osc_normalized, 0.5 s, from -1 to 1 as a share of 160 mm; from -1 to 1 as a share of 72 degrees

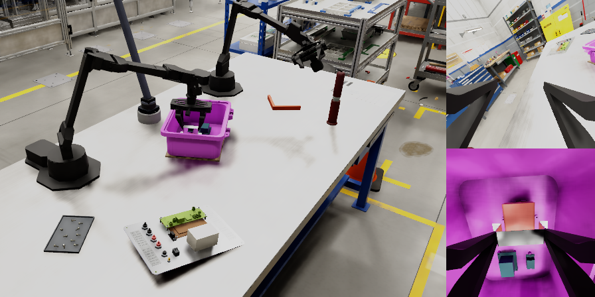R 288 -77 87, -3 2 -100, -88 -47 2, 56. L 554 371 276, 51 -85 -14, -75 -36 -55, 62. Camera 1162 -1195 852, -47 72 -52, 83 56 3

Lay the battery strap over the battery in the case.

[0.009, -0.005, -0.004, -0.005, -0.007, 0.001, -0.38, 0.233, 0.580, -0.146, -0.151, 0.289, 0.234, -0.89]
